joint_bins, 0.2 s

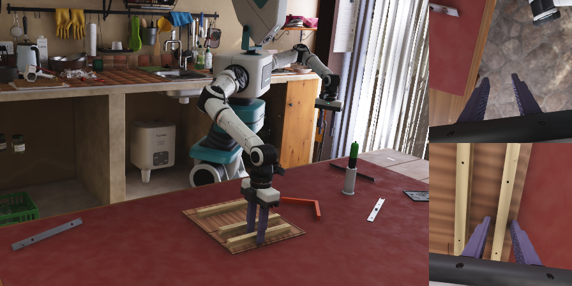R joints 32 88 -56 56 -78 70 -85, 290 -725 26, -1 0 -100, 77 -64 -1, 40. L joints 113 58 -125 115 -85 72 -50, 408 282 113, 0 1 -100, -98 22 0, 43. Torso joints 340. Base. Camera 521 -1984 702, -27 92 -29, 95 30 5

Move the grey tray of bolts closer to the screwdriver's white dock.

130 131 130 130 127 132 129 79 128 128 128 128 128 128 128 87 128 128 128 128
